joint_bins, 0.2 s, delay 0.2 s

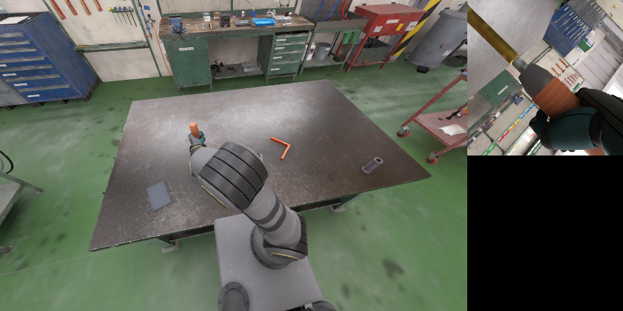R joints -67 26 -30 125 -132 53 77, 527 176 1052, 80 -60 -8, 60 80 -5, 0, tips 30 55 85, 16 30 59, 4 29 59. Torso joints 579. Base. Camera 12 145 1542, 58 -12 -80, -20 -98 0

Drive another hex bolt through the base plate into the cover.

128 129 129 128 128 129 129 0 128 128 128 128 128 128 128 128 128 128 128 128 128
